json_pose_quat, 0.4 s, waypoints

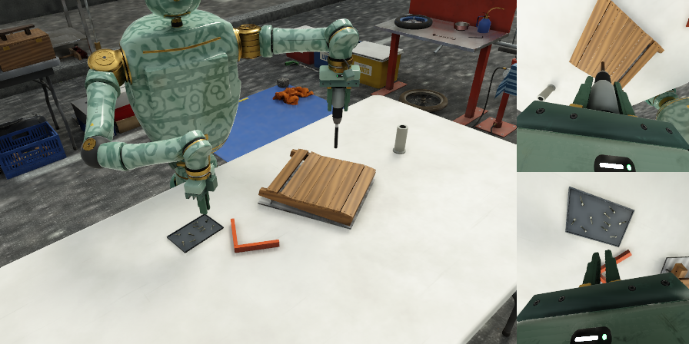R 502 -96 108, 0 0 -100, -77 64 0, 10. L 486 353 316, 0 0 -100, -50 -87 0, 36. Base. Camera 1468 -292 893, -77 30 -57, 40 92 -6
{"right": {"position": [0.502, -0.096, 0.108], "rotation": [0.002, 0.423, -0.906, -0.001], "gripper": 0.010}, "left": {"position": [0.486, 0.353, 0.316], "rotation": [0.001, -0.966, 0.259, 0.002], "gripper": 0.036}, "base": [0.000, 0.000, 0.000]}

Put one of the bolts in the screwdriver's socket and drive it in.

{"right": {"position": [0.501, -0.096, 0.108], "rotation": [0.002, 0.423, -0.906, -0.002]}, "left": {"position": [0.512, 0.260, 0.323], "rotation": [-0.001, -0.966, 0.259, 0.001], "gripper": 0.026}}
